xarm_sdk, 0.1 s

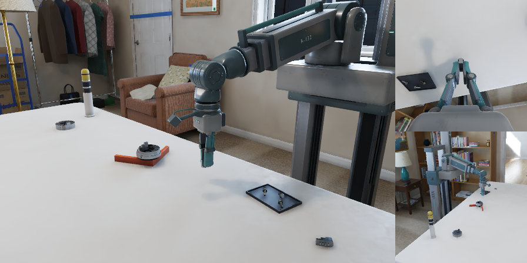R 523 -88 62, 0 0 -100, -31 -95 0, 7. Base. Camera 1106 475 405, -66 -68 -31, -72 70 0
arm.set_servo_cartesian([522.9, -88.3, 61.8, -179.7, 0.1, -17.9])
arm.set_gripper_position(60)
base.move(0.0, 0.0, 0.0)

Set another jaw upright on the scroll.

arm.set_servo_cartesian([528.4, -125.7, 83.8, -179.7, 0.1, -6.4])
arm.set_gripper_position(4)
